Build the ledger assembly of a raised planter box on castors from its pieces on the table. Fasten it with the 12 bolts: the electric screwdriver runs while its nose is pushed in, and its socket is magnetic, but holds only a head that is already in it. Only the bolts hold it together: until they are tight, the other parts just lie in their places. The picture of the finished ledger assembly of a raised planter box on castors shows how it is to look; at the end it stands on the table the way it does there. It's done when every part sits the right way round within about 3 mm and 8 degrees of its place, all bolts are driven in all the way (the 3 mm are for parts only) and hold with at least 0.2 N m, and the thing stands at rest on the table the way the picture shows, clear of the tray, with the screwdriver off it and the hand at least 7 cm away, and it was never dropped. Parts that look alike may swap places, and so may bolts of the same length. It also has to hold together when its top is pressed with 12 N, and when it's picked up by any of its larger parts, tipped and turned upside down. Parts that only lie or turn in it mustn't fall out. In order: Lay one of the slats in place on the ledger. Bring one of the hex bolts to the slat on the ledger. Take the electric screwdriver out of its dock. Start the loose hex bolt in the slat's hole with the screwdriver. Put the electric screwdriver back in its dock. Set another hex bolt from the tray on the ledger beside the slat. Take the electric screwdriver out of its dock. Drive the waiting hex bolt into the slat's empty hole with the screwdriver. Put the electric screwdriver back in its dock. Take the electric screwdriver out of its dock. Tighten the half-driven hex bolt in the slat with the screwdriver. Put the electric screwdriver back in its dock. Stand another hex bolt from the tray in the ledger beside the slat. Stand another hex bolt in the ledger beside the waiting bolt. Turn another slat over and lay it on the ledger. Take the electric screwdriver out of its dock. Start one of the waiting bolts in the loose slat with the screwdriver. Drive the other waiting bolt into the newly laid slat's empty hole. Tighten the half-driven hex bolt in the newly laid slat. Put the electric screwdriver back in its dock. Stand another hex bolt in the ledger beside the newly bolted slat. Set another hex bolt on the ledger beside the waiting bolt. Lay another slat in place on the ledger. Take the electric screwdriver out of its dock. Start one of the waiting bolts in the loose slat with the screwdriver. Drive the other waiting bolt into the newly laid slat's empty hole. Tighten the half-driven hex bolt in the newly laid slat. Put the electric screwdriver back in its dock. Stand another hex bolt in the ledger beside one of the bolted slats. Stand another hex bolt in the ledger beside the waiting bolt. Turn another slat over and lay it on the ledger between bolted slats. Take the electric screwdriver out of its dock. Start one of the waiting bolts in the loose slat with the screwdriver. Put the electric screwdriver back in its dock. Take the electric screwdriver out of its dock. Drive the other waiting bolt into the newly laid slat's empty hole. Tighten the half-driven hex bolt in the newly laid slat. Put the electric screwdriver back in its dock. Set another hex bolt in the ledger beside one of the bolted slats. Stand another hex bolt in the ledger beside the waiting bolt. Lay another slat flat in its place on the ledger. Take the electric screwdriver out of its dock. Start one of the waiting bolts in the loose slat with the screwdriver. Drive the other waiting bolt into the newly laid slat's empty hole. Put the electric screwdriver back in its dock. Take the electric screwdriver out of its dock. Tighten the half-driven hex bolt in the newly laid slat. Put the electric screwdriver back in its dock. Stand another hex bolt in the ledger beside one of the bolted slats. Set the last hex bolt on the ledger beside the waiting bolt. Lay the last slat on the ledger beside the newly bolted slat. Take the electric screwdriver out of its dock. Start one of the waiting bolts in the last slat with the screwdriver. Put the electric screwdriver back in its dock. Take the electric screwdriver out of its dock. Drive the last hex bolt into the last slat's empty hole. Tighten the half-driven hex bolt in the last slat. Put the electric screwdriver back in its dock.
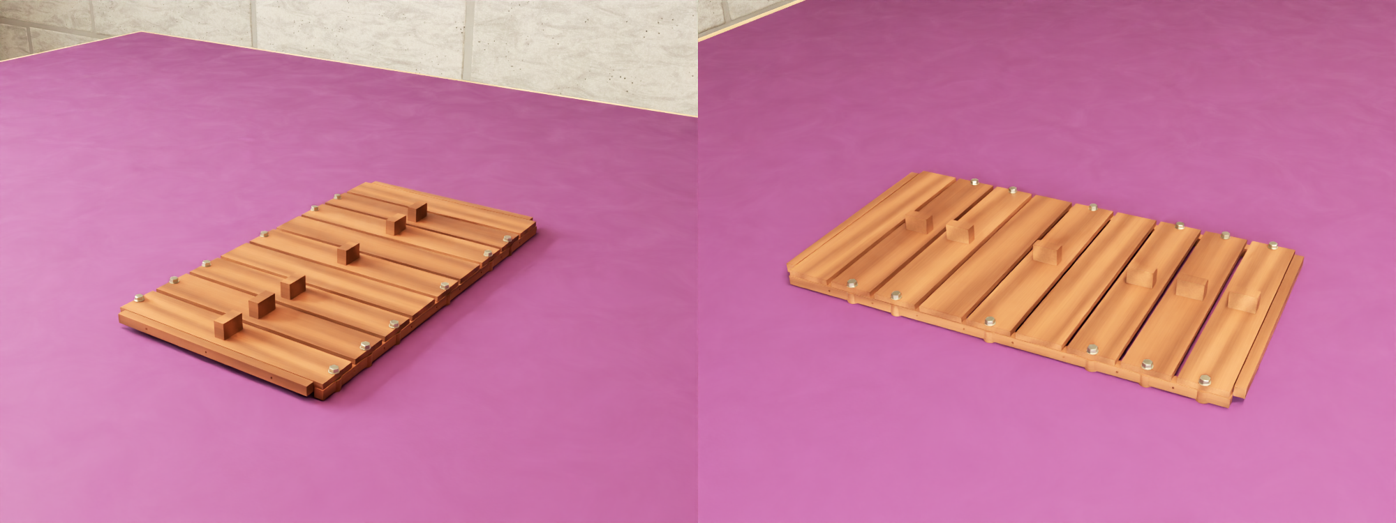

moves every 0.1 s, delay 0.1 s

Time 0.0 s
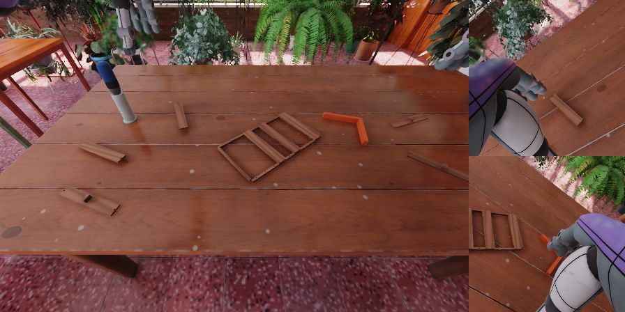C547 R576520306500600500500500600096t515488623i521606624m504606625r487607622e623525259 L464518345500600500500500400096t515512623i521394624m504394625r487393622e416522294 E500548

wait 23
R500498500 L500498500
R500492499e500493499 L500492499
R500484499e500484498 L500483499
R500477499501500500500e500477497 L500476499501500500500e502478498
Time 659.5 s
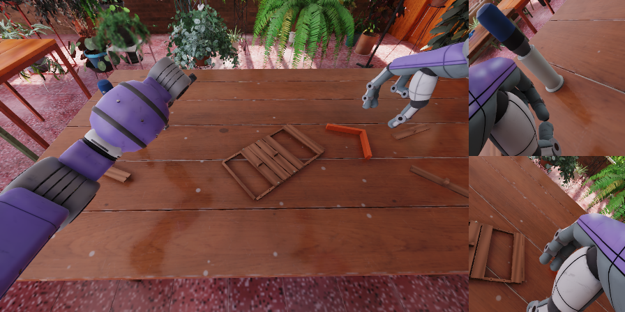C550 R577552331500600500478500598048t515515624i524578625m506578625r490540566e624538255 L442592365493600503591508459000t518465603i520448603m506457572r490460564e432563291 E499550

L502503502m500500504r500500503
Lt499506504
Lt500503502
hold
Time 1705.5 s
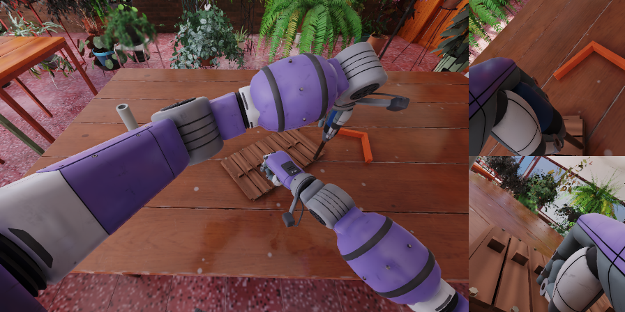C550 R526610337474583549460445573000t521544581i517548625m506544574r490540566e593584236 L568581349501600496455496411027t517473623i520430625m504432624r488432622e485547311 E517550

Lm501506498
hold
L497505501
L496500502499500500500
L491500505497500495500t499471488
L485504508494500491500
L480506511493500487500
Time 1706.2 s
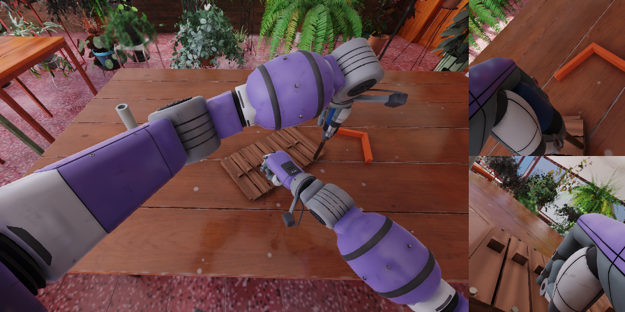C550 R525610337474583549460445573000t521544581i517548625m506544574r490540566e593584236 L568580349503600494455496411027t517473623i521430625m504432624r488432622e482548312 E517550

L478508512492500485500
L477509512491500484500
L478511511491500484500
L480512510492499486500
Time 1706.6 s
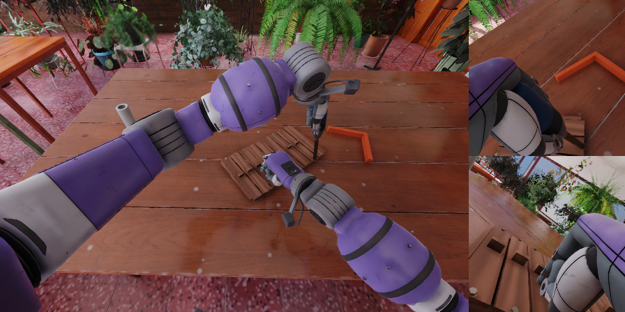C550 R526610337474583549460445573000t521544581i517548625m506544574r490540566e593584236 L560581353526595482454496411027t516473623i521430625m505431624r488432622e468556313 E517550

L484510508494500489500
L491505505496500494500
R500506500 L498499501499500500500m500507498
R500503500 L506492497503500507500
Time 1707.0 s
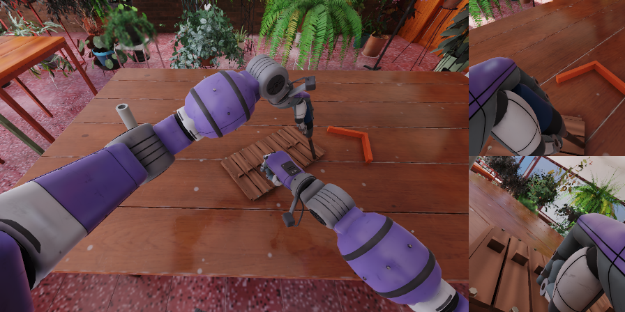C550 R526610337474583549460445573000t521544581i517548625m506544574r490540566e593584236 L554584356542587474453496412027t515473623i521430625m505431624r488432622e459562311 E517550

R500499500i500498499 L513486494506500512500
R501496500 L517479494508500515500
R501495500i500500499 L518477495508500516500t503470489e531468508
R500496500i500501500 L520482493508500517500t504470489
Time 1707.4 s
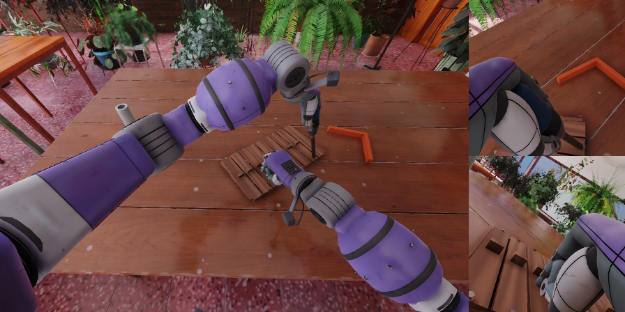C550 R526609336474584548460446574000t521544580i518545624m506544574r490540566e593583236 L558579354529594480454496411027t513473623i521430625m504431624r488432622e466556313 E517550

Ri499504501 L520490491509500516500
L519495491508500515500
L516496493507500512500t504470488
Ri500502501 L509498496504500507500
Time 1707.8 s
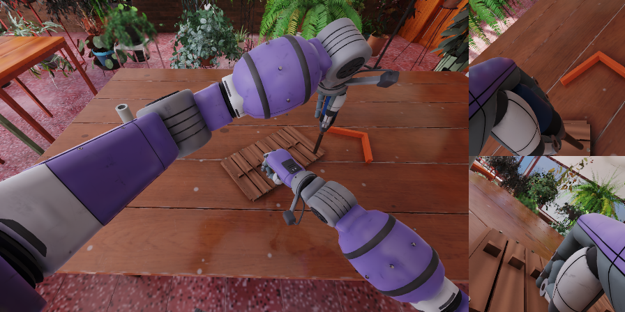C550 R526609337475584548460446574000t521544580i518545624m506544574r490540566e593583236 L565574351506599492455495411028t514473623i521430625m504431624r488432622e481545313 E517550

hold
Lt504470488
hold
hold
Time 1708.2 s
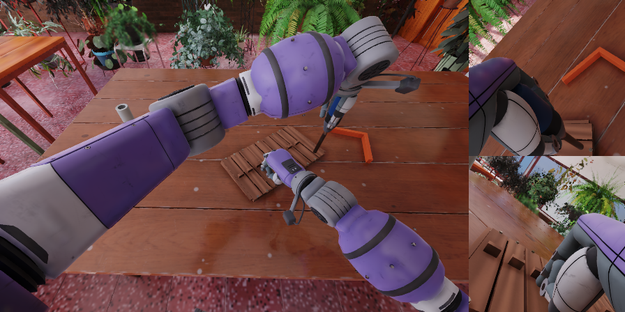C550 R526609337475584548460446574000t521544581i518547624m506544574r490540566e593583236 L567574350500600495456496410028t514473623i521430625m504431624r488432622e485543312 E517550

hold
L499495500
L498485499t504470488
R500500500 L492476501
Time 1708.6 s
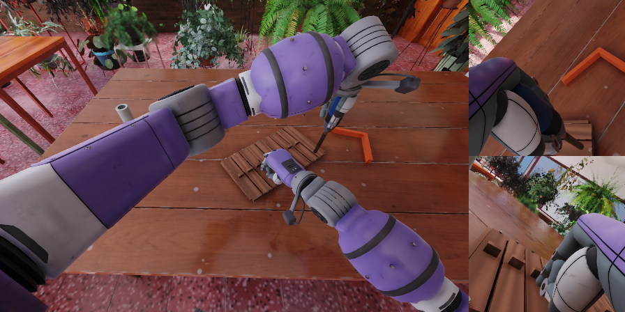C550 R526609337474584548460446574000t521544581i518547624m506544574r490540566e593583236 L567574350500600495456496410028t514473623i521430625m504431624r488432622e485542312 E517550

L477474504500499500500
L463475508500497500500
L457477510499496500500e466493512
L455476511499496500500
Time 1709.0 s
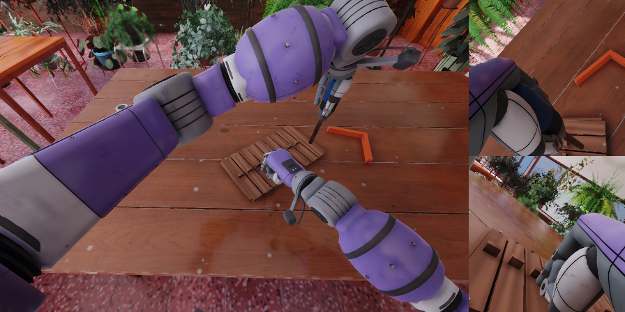C550 R526609337474584548460445574000t521544581i518547624m506544574r490540566e593583236 L561565351500600496457496410027t515473624i521430625m504431624r488432622e478540315 E517550

L456477510499497500500
L455479509500497500500t504470488
L453484510500496500500
L452490511499496500500
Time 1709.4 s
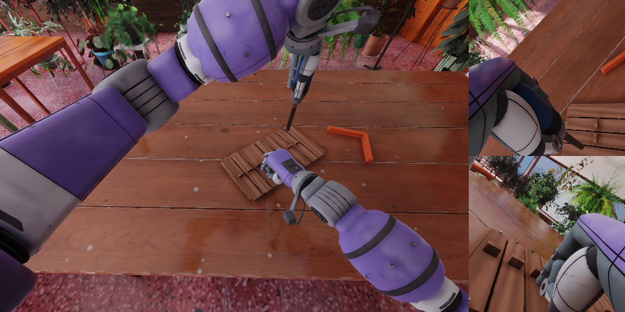C550 R526609337474584548460445574000t521544581i518547624m506544574r490540566e593583236 L540554356501600495462496408027t515473624i521430625m504431624r488432622e463537319 E517550

L450495512499496500500e460501500
L450498511499496500500
L450499511499496500500
L450498511499496500500
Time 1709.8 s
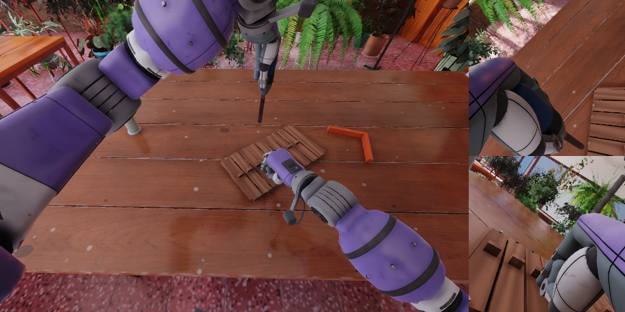C550 R526608336474584548460446574000t521544581i518547624m506544574r490540566e593583236 L521551360502600495467496406027t516473624i521430625m504431624r488432622e447538319 E517550

L451499510500496500500
L451499510500497500500e462499489
L451499510500497500500
L450498511499496500500
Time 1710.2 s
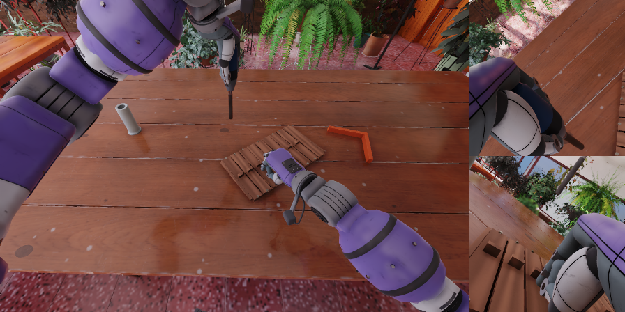C550 R526608337474584548460446574000t521544581i518547624m506544574r490540566e593583236 L500551364503600495472496404027t516473624i521430625m504431624r488432622e430539315 E517550

L450498512499496500500
L449498513500496500500
L451499512500496500500
L450500511500496500500
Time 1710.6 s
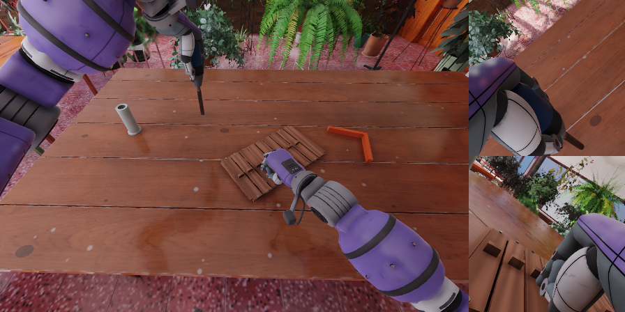C550 R526609337474584548460446574000t521544581i518547624m506544574r490540566e593583236 L476551370504600494478495403027t516473624i521430625m504431624r488432622e417539309 E517550

L450500511500496500500
L451500510499496500500e477493484
L450498511500496500500
L449498511500496500500
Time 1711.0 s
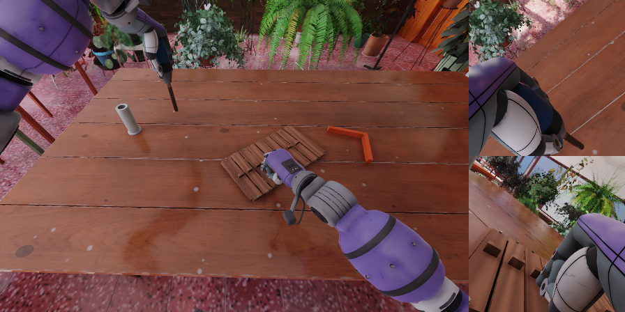C550 R526609337474584548460446574000t521544581i518547624m506544574r490540566e593583236 L454552375504600494484495401027t516473624i521430625m504431624r488432622e407537302 E517550

L450498510500496499500
L453498510500496499500
L452497510500496500500
L452496511500496500500
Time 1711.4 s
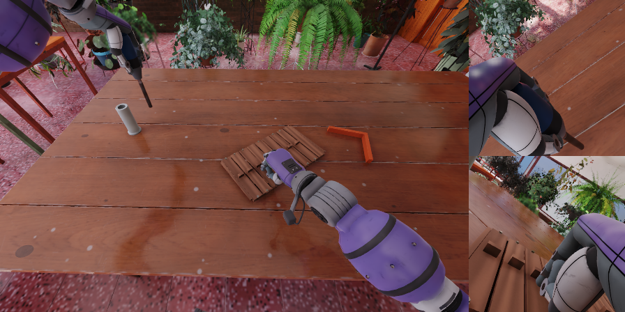C550 R526608337474584548460446574000t521544581i518547624m506544574r490540566e593583236 L433551379506600494490494401027t516473624i521430625m504431624r488432622e400535297 E517550

L453495511500496500500
L457495509500497500500
L468495506501498501500
L478497504501498501500
